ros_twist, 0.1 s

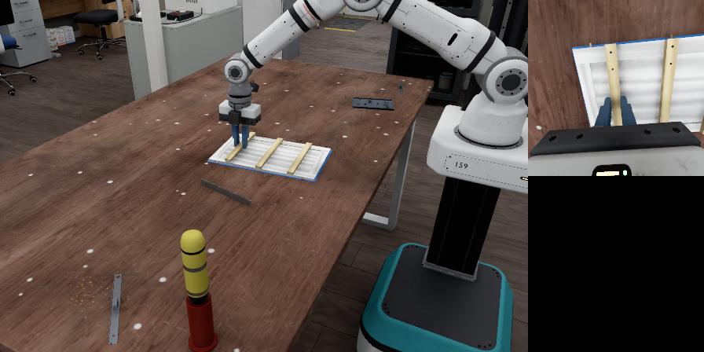R 243 -637 26, 0 0 -100, -11 99 0, 16. Base. Camera 1252 -32 603, -76 -40 -51, -46 89 0

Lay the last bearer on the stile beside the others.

twist: {linear: {x: 0.001, y: 0.000, z: -0.006}, angular: {x: 0.00, y: 0.00, z: 0.00}}
gripper: {position: 0.000}
cmd_vel: {linear: {x: 0.000, y: 0.000}, angular: {z: 0.00}}
